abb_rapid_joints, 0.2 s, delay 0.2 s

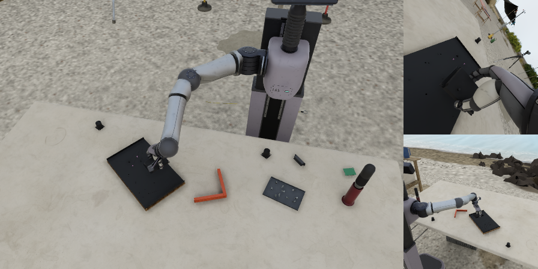R joints 98 52 61 61 79 99 -46, 493 -458 84, -1 0 -100, -61 -79 0, 54, tips 13 6 105, 20 73 105, 6 73 105, -9 36 47. Torso joints 714. Base. Camera 1186 -95 1125, -64 -15 -76, -22 98 -1
MoveAbsJ [98.2,52.4,60.6,60.5,78.7,98.5,-46.3], vmax, fine, tool0;
g_MoveTo 54.5;
Set_thumb [12.6,5.7,104.6];
Set_index [19.6,72.7,105.1];
Set_middle [5.7,72.8,105.2];
Set_ring [-8.6,35.9,46.8];
Set_torso [714.0];
Set_base [0.0,0.0,0.0];

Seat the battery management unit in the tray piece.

MoveAbsJ [97.1,51.7,60.6,59.4,79.1,97.8,-46.2], vmax, fine, tool0;
g_MoveTo 40.0;
Set_thumb [13.0,23.5,102.8];
Set_index [19.0,63.9,105.5];
Set_middle [4.6,63.2,104.2];
Set_ring [-8.6,35.7,46.9];
Set_base [-0.1,0.2,0.0];
